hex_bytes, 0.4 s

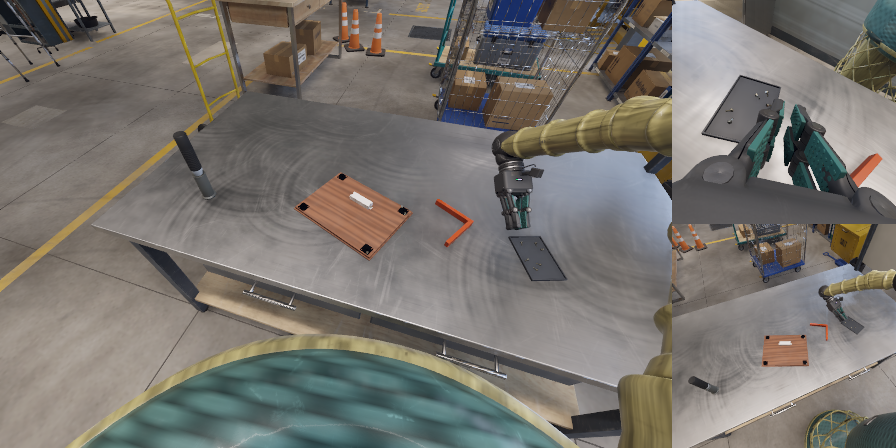R 513 591 498, 1 51 -86, -100 0 -1, 12. Camera 664, 0 77 64, 100 0 0

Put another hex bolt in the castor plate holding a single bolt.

7686758D46B08238D4E4D
